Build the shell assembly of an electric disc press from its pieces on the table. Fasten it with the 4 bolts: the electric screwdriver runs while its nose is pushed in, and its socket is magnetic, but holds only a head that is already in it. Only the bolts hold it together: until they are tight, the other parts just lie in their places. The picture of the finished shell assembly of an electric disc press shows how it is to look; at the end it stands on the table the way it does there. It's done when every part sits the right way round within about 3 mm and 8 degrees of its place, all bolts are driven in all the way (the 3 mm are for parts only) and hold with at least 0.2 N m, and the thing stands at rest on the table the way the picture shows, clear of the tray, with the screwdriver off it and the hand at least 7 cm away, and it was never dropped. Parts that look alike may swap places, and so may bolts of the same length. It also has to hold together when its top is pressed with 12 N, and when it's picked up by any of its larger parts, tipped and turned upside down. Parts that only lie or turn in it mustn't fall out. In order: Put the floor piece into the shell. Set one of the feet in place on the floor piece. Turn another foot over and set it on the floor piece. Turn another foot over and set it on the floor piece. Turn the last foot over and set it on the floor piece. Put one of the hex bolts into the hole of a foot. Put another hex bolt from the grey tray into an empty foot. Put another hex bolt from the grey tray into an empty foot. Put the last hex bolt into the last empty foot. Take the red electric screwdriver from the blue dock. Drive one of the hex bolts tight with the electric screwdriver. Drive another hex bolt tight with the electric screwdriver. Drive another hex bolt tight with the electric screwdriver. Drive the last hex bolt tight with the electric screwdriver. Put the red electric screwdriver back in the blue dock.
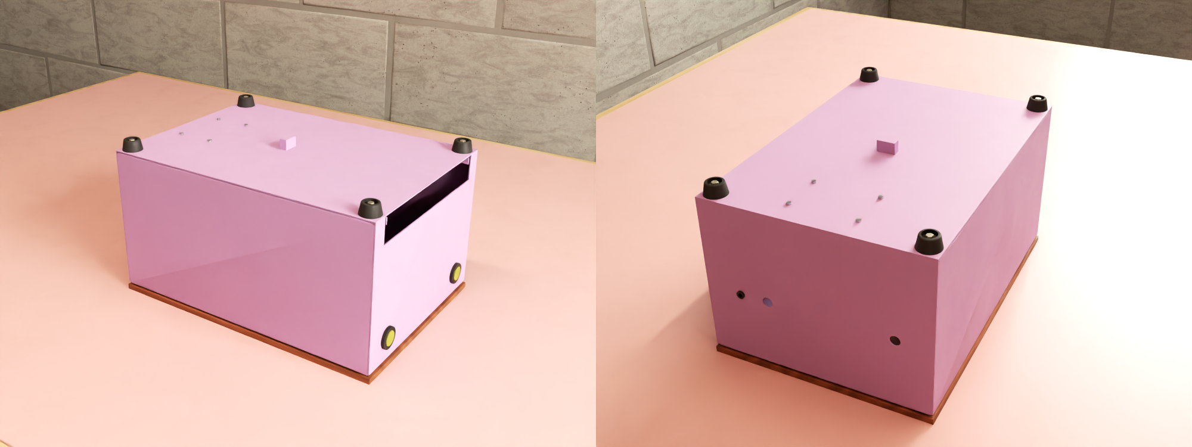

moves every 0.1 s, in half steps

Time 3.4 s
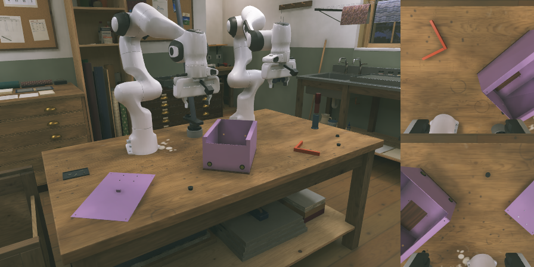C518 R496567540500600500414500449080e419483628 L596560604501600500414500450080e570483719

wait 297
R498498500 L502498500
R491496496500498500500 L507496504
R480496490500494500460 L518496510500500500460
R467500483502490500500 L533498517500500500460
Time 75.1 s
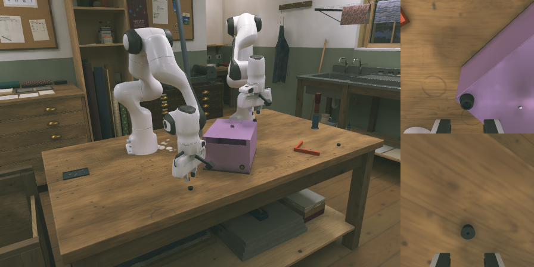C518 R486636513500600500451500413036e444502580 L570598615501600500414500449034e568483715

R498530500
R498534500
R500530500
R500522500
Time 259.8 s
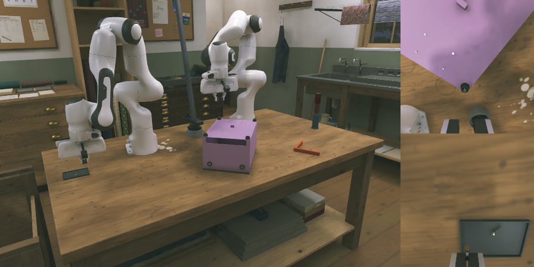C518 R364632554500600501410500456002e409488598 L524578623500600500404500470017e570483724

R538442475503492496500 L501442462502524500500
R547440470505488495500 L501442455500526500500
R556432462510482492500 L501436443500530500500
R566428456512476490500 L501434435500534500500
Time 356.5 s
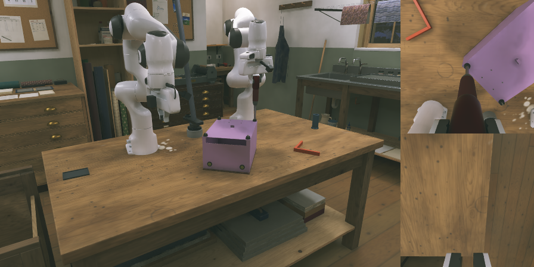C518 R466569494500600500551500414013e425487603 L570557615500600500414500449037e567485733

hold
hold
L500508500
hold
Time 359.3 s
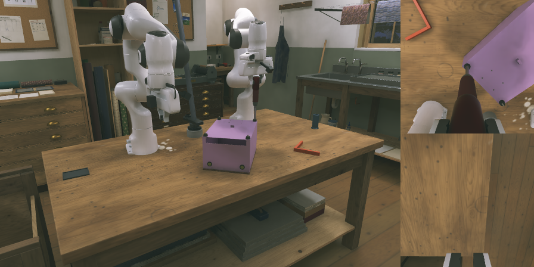C518 R466569494500600500551500414013e425487603 L570558615500600500414500449037e567485733

L500508500500502500500
hold
hold
hold
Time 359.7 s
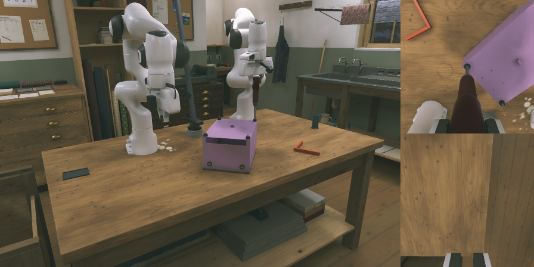C518 R466569494500600500551500414013e425487603 L570558615500600500414500449037e567485733

L500510502
hold
hold
hold
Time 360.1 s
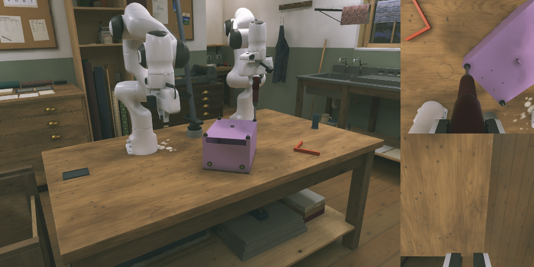C518 R466569494500600500551500414013e425487603 L570558615500600500414500449037e567485733

hold
Le478502498
hold
L500510500
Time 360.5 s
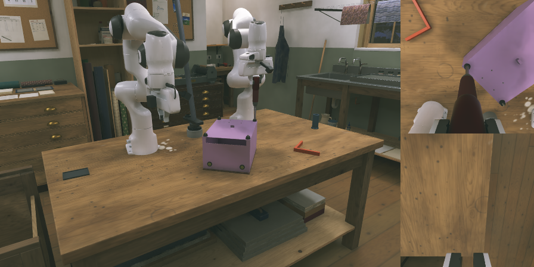C518 R466569494500600500551500414013e425487603 L570558615500600500414500450037e564485733

hold
hold
hold
hold
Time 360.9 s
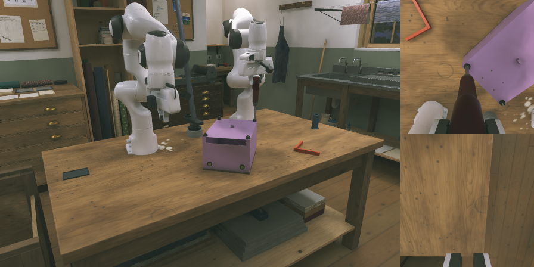C518 R466569494500600500551500414013e425487603 L570558615500600500414500449037e564485733

hold
hold
hold
hold
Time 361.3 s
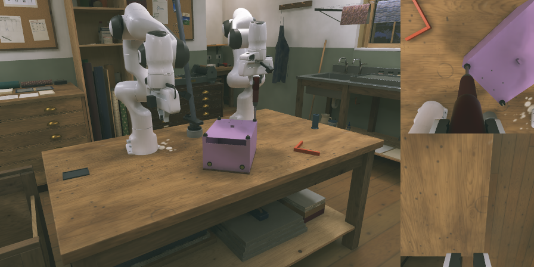C518 R466568494500600500551500414013e425487603 L570558615500600500414500449037e564485733

hold
hold
hold
hold
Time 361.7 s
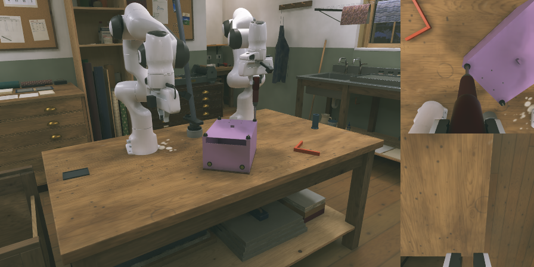C518 R466569494500600500551500414013e425487603 L570558615500600500414500449037e564485733

hold
hold
hold
hold
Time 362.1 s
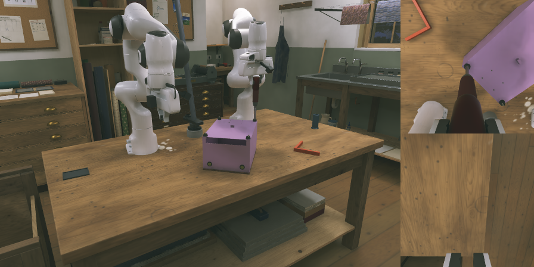C518 R466569494500600500551500414013e425487603 L570558615500600500414500450037e564485733

L500508502
L500506502
L500502502
L500496500
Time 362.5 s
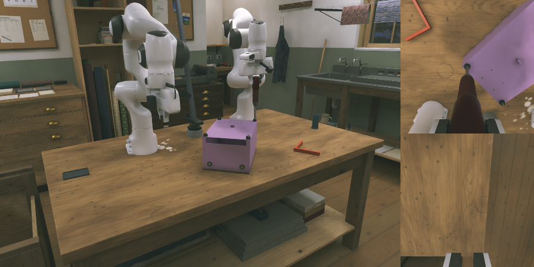C518 R466569494500600500551500414013e425487603 L570557615500600500414500449037e564485733

L500488500
L501482496
L499468485
L495460473
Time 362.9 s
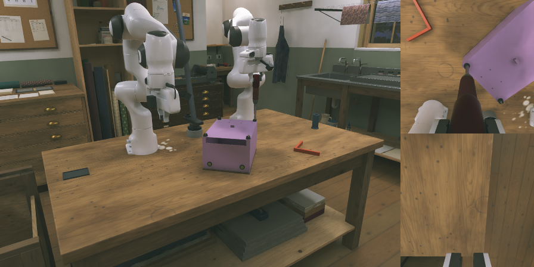C518 R466569494500600500551500414013e425487603 L570554614500600500414500450037e564485733

L490458455
L488460438
L485466424
L481472413
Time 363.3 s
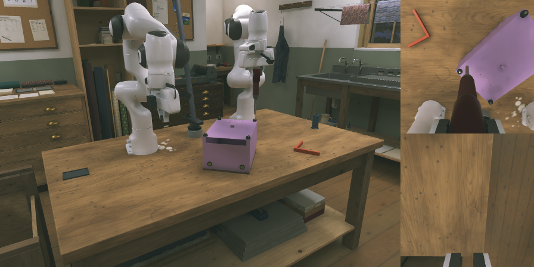C518 R466568494500600500551500414013e425487603 L567545601501600500414501449037e566483721

L479480408
L478484406
L476490406
L476492404
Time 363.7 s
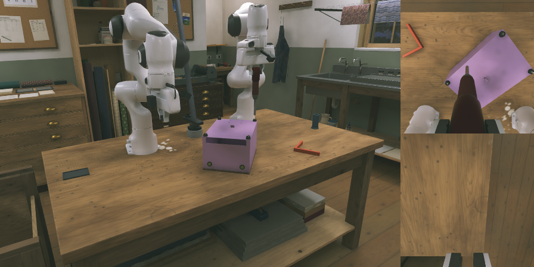C518 R466569494500600500551500414013e425487603 L562542581501600501414501449037e571485701

L476496406
L474498407
L471500409
L470506415
